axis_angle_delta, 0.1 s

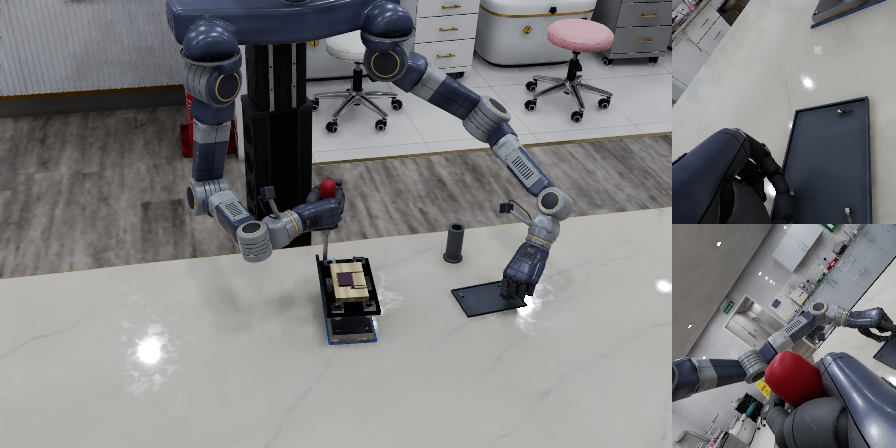R 279 5 248, -78 63 8, 63 77 8, 0, tips 35 62 103, 20 36 71, 5 36 68, -9 32 63, -22 31 60. L 525 346 14, 2 -3 -100, -51 86 -4, 0, tips 18 -40 105, 19 -53 107, 6 -45 63, -10 -43 56, -22 -42 51. Base. Camera 1620 -558 1149, -76 32 -57, 38 93 2

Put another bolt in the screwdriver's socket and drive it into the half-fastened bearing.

right position: 0.2 0.0 -0.1; rotation: 0.64 0.75 0.13 1.3; thumb: -0.1 0.2 -0.1; index: 0.2 1.0 -1.6; middle: 0.0 0.9 -1.1; ring: -0.1 1.1 -0.9; little: 0.1 0.9 -1.1
left position: 0.0 -0.6 1.3; rotation: -0.41 0.60 0.69 3.6; gripper: 0.0; thumb: 0.0 -0.4 -0.2; index: 0.1 0.4 -0.2; middle: 0.0 0.0 0.0; ring: 0.0 -0.1 0.0; little: 0.0 0.0 0.0
base: 0.0 0.0 0.0
